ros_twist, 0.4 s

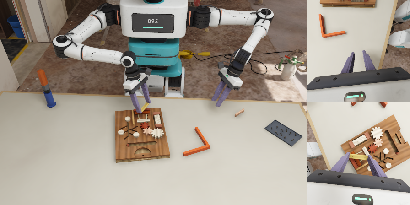R 383 -31 91, 11 25 -96, 88 -47 -2, 73. L 333 333 97, 13 -32 -94, -93 -37 0, 32. Base. Camera 1364 77 975, -75 -4 -66, -6 100 0

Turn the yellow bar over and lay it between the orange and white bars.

right_twist: {linear: {x: 0.009, y: -0.010, z: -0.044}, angular: {x: -0.38, y: 0.36, z: -1.45}}
right_gripper: {position: 0.069}
left_twist: {linear: {x: -0.032, y: 0.216, z: -0.050}, angular: {x: 0.53, y: 0.29, z: 0.53}}
left_gripper: {position: 0.032}
cmd_vel: {linear: {x: 0.000, y: 0.000}, angular: {z: 0.000}}
